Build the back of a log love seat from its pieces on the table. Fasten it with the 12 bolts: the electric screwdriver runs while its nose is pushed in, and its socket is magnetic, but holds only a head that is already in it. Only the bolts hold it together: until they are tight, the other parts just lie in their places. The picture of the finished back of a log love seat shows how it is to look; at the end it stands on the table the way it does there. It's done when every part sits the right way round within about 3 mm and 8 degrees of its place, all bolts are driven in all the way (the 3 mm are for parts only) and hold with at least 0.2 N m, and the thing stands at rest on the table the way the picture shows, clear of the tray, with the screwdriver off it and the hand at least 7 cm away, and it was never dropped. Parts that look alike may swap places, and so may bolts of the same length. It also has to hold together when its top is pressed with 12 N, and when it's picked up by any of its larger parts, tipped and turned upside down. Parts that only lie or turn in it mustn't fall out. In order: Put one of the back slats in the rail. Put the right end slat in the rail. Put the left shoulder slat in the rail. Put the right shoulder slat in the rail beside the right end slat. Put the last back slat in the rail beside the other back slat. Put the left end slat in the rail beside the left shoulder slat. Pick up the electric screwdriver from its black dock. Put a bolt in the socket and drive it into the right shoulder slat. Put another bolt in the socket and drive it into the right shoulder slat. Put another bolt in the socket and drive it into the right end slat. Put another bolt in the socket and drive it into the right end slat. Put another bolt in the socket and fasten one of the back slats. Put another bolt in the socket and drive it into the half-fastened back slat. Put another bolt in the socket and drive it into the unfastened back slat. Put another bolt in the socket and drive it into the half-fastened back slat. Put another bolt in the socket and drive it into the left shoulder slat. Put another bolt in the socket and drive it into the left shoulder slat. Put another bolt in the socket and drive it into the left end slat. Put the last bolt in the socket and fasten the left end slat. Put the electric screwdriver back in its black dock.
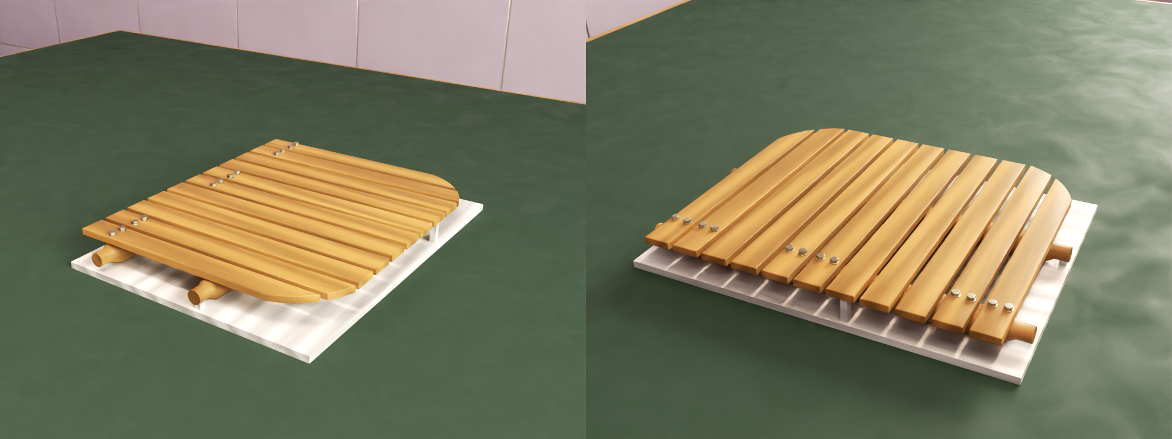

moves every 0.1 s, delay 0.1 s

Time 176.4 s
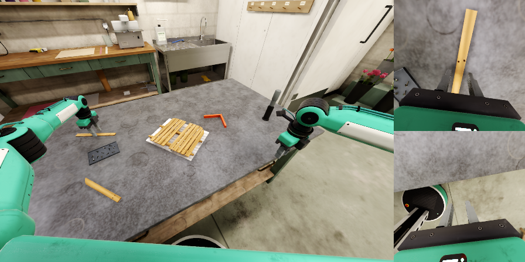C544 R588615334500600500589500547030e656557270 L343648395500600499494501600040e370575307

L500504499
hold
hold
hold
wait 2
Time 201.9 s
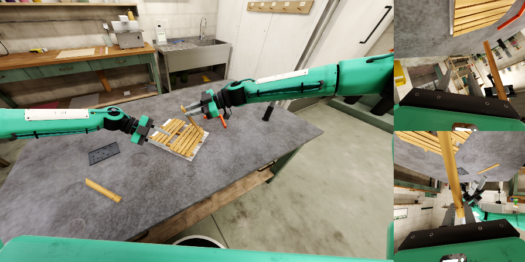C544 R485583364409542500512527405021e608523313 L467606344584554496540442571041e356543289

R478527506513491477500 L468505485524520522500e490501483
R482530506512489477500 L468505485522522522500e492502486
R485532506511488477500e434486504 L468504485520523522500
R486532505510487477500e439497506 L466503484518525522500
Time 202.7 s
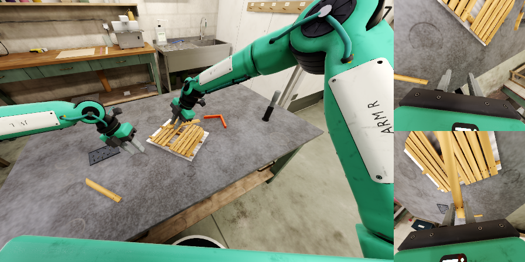C544 R470609369456590496565529430021e556510318 L438610331534594499594466490041e348543275

R485533505504485480500e455537509 L460502482506526520500
R486535506503486481500e458545509 L463501483504523517500
R486536506502487483500e461551508 L468500484502518514500
R489536504501489486500e469551507 L475500486501513510500
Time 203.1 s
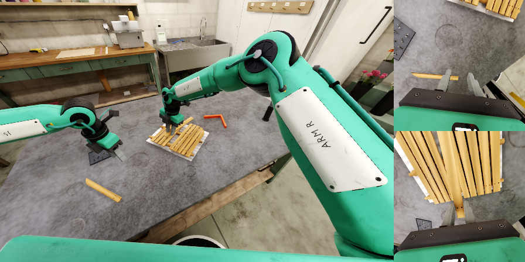C544 R464624372485599495584510447021e538524321 L421611325508600500590493456041e345545268

R493533502501493491500e481546506 L484500489500508506500e495509489
R498527500501496495500e492537505 L492499492499504504500
R501519499 L497499496499502502500
R501509499
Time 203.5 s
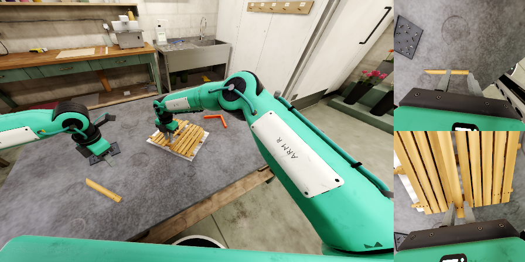C544 R461637373498600495590500456021e529542323 L415612321500600500585500447041e344549262

hold
hold
hold
hold
hold
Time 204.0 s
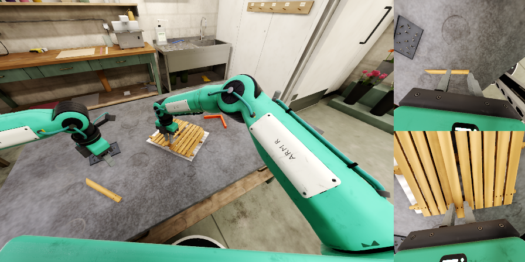C544 R461639373497600495590500456021e529544324 L415612321500600499585500447041e343549262

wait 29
R502500499e502508502
R503502499
R504505500
R503506499e503513503
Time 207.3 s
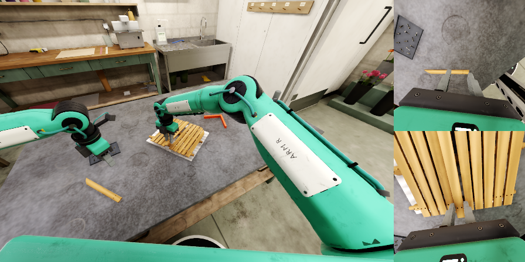C544 R461639373497600495590500456021e530545324 L415612321500600499585500447041e343549262

R502506499
R501505499e502513502
R501502500
R501502499e501511502
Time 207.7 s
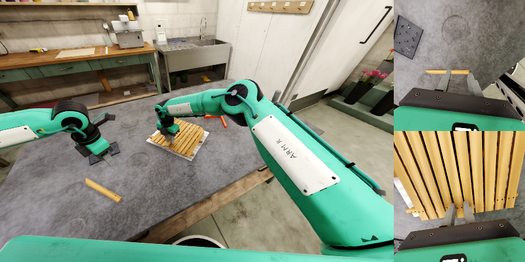C544 R462642374497600495590500456021e532549325 L415611321500600499585500447041e343548262

hold
hold
hold
hold
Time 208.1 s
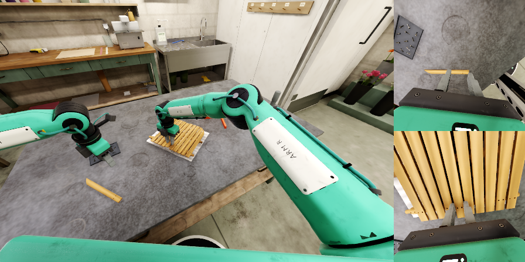C544 R462643374497600495590500456021e533551326 L415612321500600499585500447041e343549262

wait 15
Re501508501
R501499498
R501500498e502509501
hold
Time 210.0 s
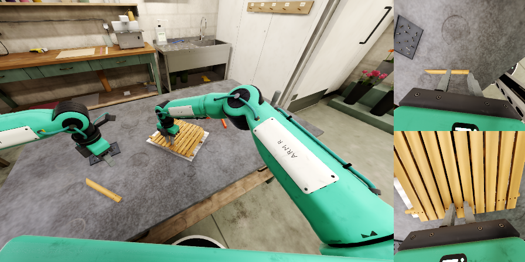C544 R462643374497600495590500456021e534552326 L415612321500600499585500447041e343549262

hold
hold
hold
hold
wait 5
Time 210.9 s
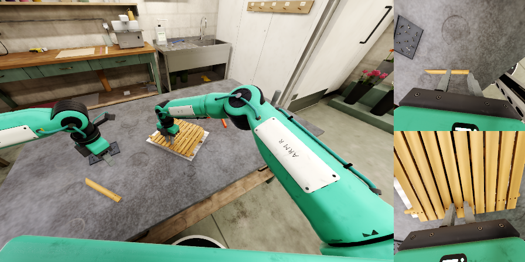C544 R462643373497600495590500456021e534552326 L415611321500600499585500447041e343548262

R501499499500501500500
hold
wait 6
R501499498500500500515
R501499498500500500509
